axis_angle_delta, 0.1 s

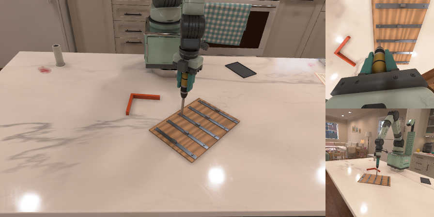R 400 33 156, 1 0 -100, 59 81 0, 31. Camera 1155 -93 649, -78 5 -62, 3 100 4

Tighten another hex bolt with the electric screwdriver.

position: 0.0 0.0 -0.2; rotation: -0.08 -0.99 -0.12 0.4; gripper: 0.0
